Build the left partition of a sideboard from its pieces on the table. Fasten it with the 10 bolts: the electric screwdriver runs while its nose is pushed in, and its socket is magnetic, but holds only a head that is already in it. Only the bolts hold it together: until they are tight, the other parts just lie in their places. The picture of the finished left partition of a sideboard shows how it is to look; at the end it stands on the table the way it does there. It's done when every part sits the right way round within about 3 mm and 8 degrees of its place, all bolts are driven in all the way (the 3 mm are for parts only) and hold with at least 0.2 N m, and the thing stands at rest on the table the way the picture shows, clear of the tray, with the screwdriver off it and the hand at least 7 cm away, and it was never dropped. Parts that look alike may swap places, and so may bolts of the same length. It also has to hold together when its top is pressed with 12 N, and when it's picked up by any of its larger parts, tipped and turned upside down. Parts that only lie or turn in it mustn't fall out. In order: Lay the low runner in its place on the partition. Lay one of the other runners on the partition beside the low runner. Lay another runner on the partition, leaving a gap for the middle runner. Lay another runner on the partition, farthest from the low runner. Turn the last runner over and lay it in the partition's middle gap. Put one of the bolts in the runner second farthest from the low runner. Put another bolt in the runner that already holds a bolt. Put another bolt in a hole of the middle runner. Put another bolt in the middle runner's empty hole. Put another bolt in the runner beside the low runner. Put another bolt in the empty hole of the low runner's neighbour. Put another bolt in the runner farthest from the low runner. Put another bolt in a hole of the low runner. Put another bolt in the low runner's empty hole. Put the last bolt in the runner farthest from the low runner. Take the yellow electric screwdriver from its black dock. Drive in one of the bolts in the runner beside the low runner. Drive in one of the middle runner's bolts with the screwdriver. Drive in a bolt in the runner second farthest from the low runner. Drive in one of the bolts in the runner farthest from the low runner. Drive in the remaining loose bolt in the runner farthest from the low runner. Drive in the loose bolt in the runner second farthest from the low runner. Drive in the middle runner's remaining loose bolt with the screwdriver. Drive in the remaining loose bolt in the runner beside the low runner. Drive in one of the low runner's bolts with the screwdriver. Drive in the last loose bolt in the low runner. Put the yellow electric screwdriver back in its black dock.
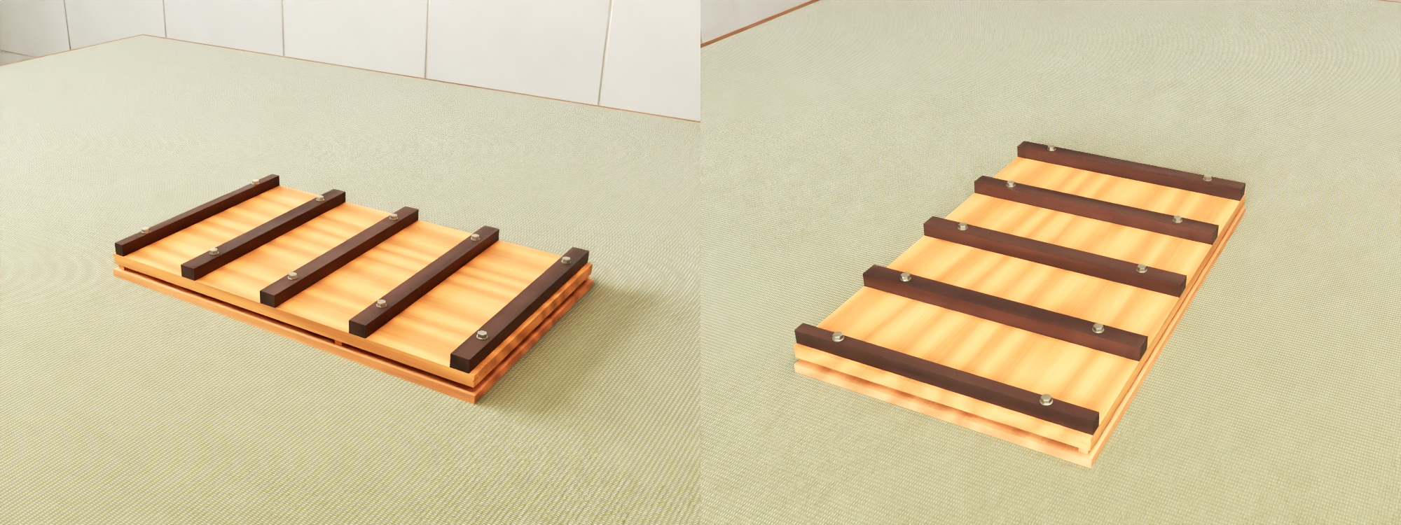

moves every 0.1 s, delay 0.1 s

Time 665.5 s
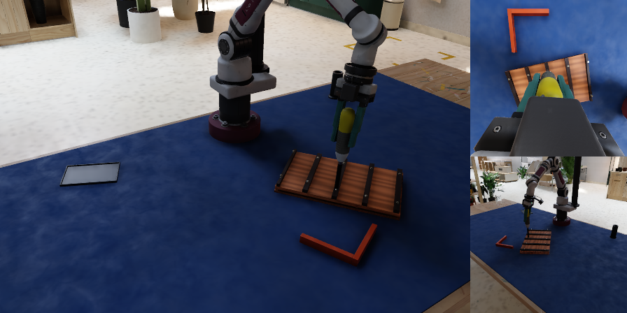C531 R565618463488598484423501564033

hold
hold
R499504500
hold
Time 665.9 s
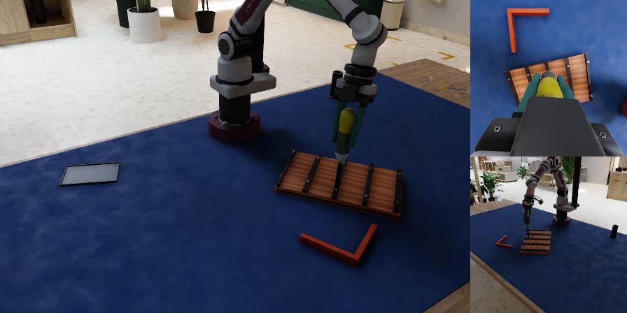C531 R565618463488598484423501564033

hold
R500503500
R500504500
hold
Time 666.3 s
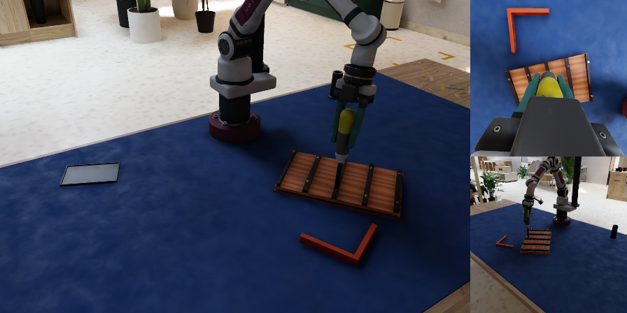C531 R565618462488598484423501564033

hold
R500504500
hold
R499504500
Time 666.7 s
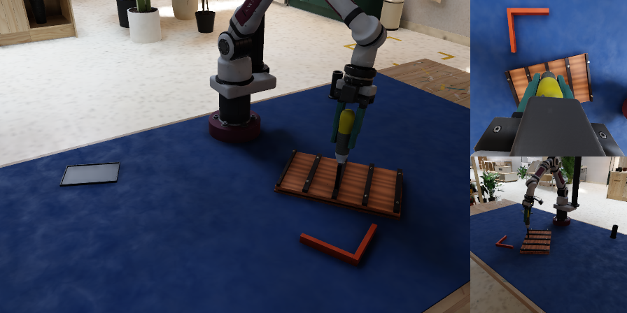C531 R565618462488598484423501564033

hold
R500504500
R500505500
hold
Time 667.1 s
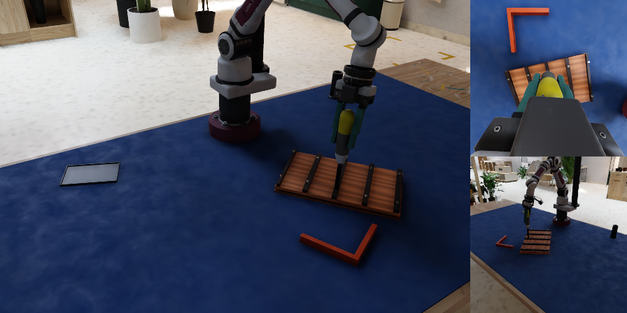C531 R565619462488598484423501564033

hold
hold
hold
hold
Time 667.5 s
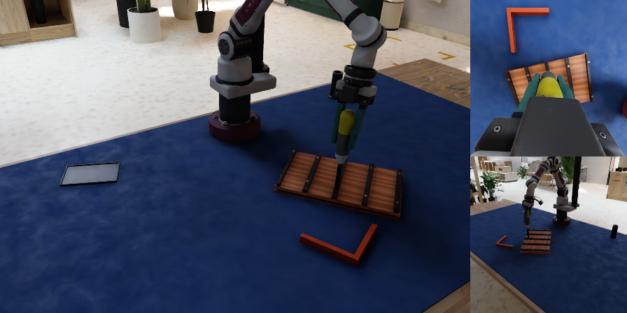C531 R565619462488598484423501564033

hold
hold
hold
R500505500
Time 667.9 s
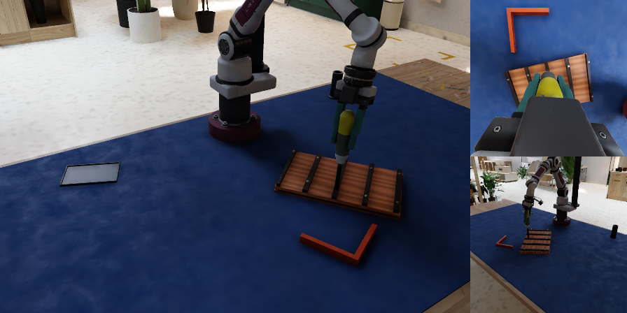C531 R565619462488598484423501564033

hold
hold
R499504500
hold
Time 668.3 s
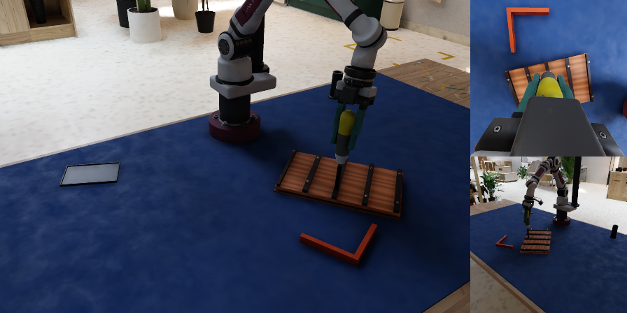C531 R565619462488598484423501564033

hold
R500504500
hold
hold
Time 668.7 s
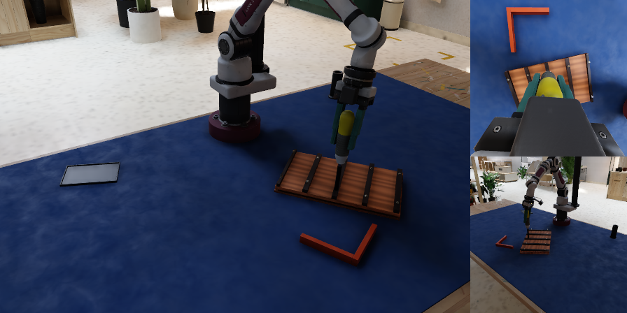C531 R565619462488598484422501563033

hold
hold
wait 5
R499504500500498500500
R500499500500496500500
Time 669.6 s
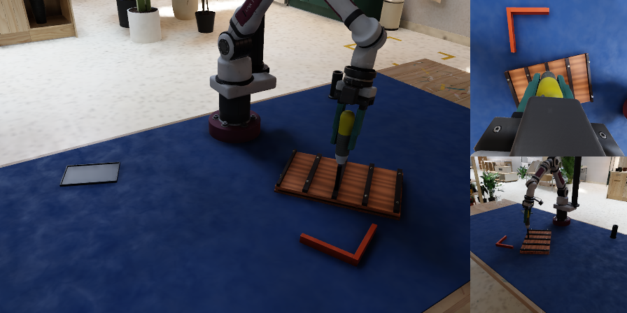C531 R565619462488598484423501564033

R500483500
R500472500
R500480500
R500494500
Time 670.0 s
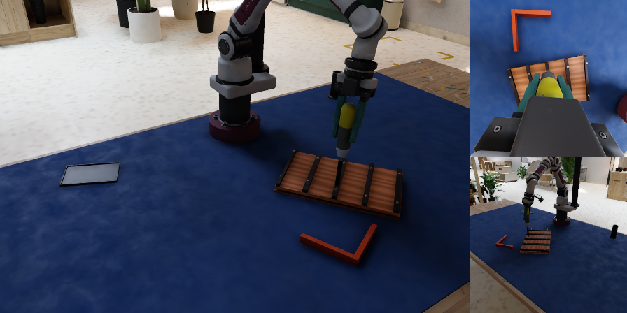C531 R565613462488598484421501561033

R500500500
hold
hold
hold
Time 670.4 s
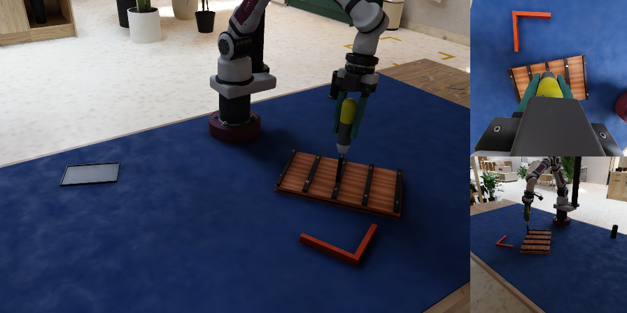C531 R565612462488598484421501561033

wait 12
R496499502
R489499505500502500500
R479499508500507500500
R470499511500513501500
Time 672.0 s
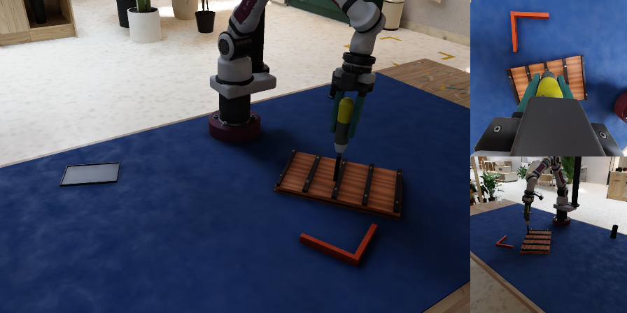C531 R563612463488598484421501562033

R469500512501514501500
R473500510501511501500
R481499507501507501500
R489499504
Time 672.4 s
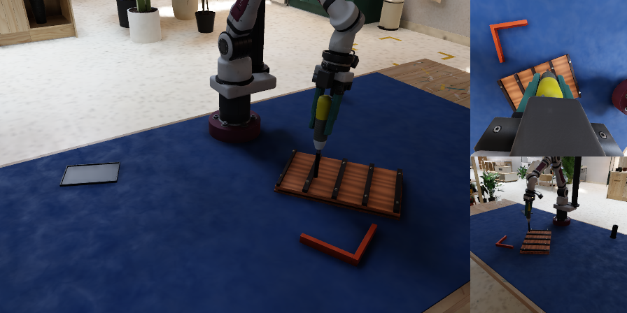C531 R551612468485598486433501575033

R495500502
hold
hold
hold
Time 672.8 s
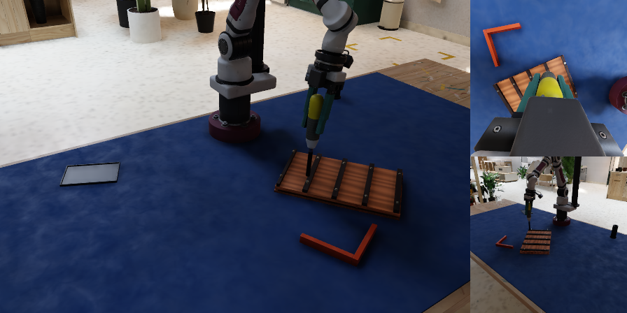C531 R548612469484598487435500576033

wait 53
R500501500
R501504501
R501505501
R500504500
R500504500
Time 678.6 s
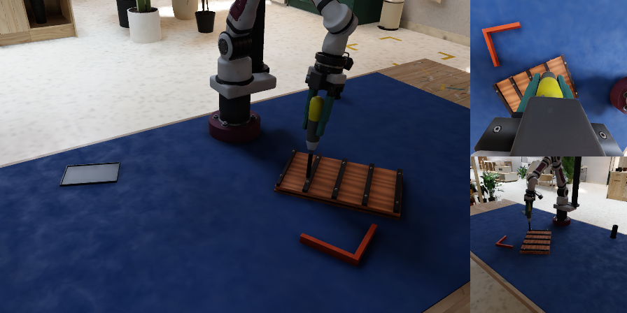C531 R548614469484598487435500576033

R500504500
R500504500
R500504500
R500504500
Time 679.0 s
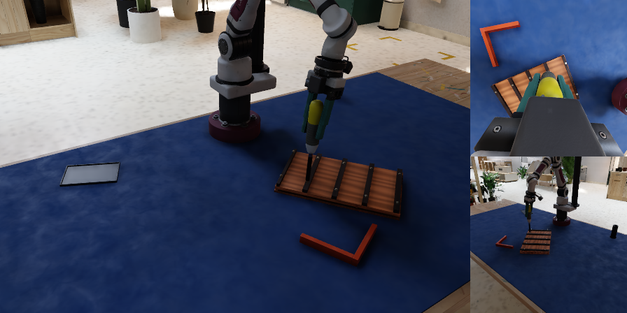C531 R548616469484598487435500576033

R500504500
R500505500
hold
hold
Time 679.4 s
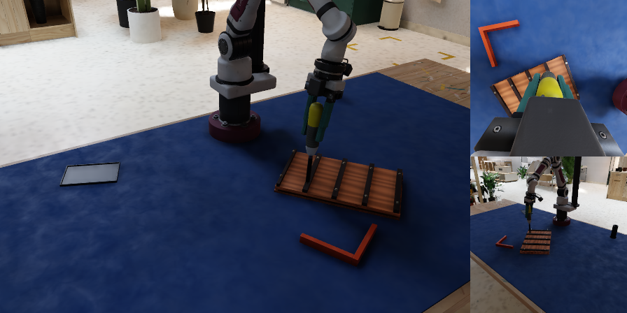C531 R548617469485598487435500576033

hold
R500504500
hold
hold
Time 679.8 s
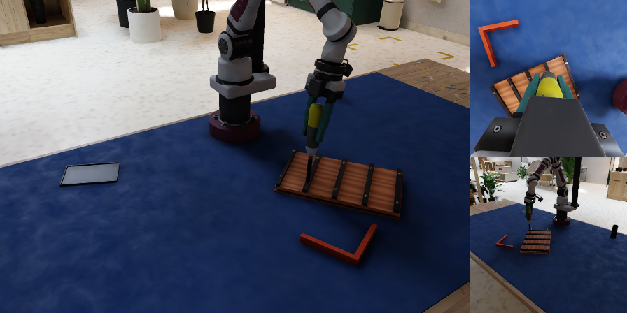C531 R548618469484598487435499576033

R499504500
hold
hold
R500503500
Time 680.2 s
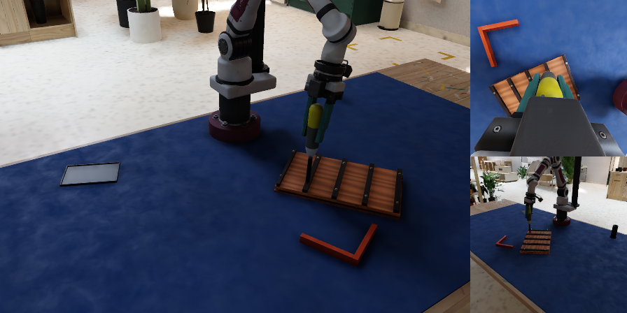C531 R548618469485598487435500576033

hold
R500504500
hold
hold
